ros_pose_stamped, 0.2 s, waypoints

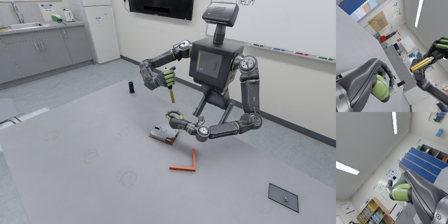R 404 -7 397, -58 72 39, 81 46 36, 0, tips 36 64 103, 20 35 73, 5 33 73, -9 30 68, -21 29 64. L 445 -10 163, -49 -86 11, -87 50 0, 0, tips 18 -38 105, 19 -52 107, 7 -45 62, -10 -43 56, -22 -42 51. Base. Camera 993 422 714, -60 -50 -63, -65 76 2
right_pose: {position: {x: 0.4035, y: -0.0066, z: 0.3973}, orientation: {x: -0.134, y: -0.537, z: -0.500, w: 0.666}}
right_gripper: {position: 0.0000}
right_thumb: {thumb_x: 0.0363, thumb_y: 0.0638, thumb_z: 0.1029}
right_index: {index_x: 0.0195, index_y: 0.0347, index_z: 0.0734}
right_middle: {middle_x: 0.0055, middle_y: 0.0335, middle_z: 0.0726}
right_ring: {ring_x: -0.0088, ring_y: 0.0295, ring_z: 0.0677}
right_little: {little_x: -0.0206, little_y: 0.0294, little_z: 0.0643}
left_pose: {position: {x: 0.4446, y: -0.0105, z: 0.1630}, orientation: {x: 0.335, y: -0.576, z: 0.373, w: 0.646}}
left_gripper: {position: 0.0000}
left_thumb: {thumb_x: 0.0175, thumb_y: -0.0377, thumb_z: 0.1051}
left_index: {index_x: 0.0192, index_y: -0.0519, index_z: 0.1068}
left_middle: {middle_x: 0.0068, middle_y: -0.0449, middle_z: 0.0624}
left_ring: {ring_x: -0.0105, ring_y: -0.0430, ring_z: 0.0557}
left_little: {little_x: -0.0219, little_y: -0.0422, little_z: 0.0506}
base: {forward: 0.0000, left: 0.0000, turn_left: 0.000}

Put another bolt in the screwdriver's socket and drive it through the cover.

right_pose: {position: {x: 0.4034, y: -0.0067, z: 0.3972}, orientation: {x: -0.137, y: -0.539, z: -0.502, w: 0.662}}
right_thumb: {thumb_x: 0.0341, thumb_y: 0.0741, thumb_z: 0.0965}
right_index: {index_x: 0.0215, index_y: 0.0418, index_z: 0.0515}
right_middle: {middle_x: 0.0052, middle_y: 0.0415, middle_z: 0.0536}
right_ring: {ring_x: -0.0082, ring_y: 0.0425, ring_z: 0.0496}
right_little: {little_x: -0.0223, little_y: 0.0393, little_z: 0.0493}
left_pose: {position: {x: 0.4445, y: -0.0104, z: 0.1631}, orientation: {x: 0.335, y: -0.576, z: 0.373, w: 0.646}}
left_thumb: {thumb_x: 0.0186, thumb_y: -0.0459, thumb_z: 0.1019}
left_index: {index_x: 0.0222, index_y: -0.0409, index_z: 0.0978}
left_ring: {ring_x: -0.0107, ring_y: -0.0433, ring_z: 0.0556}
left_little: {little_x: -0.0213, little_y: -0.0417, little_z: 0.0509}
base: {forward: 0.0000, left: -0.0002, turn_left: 0.000}
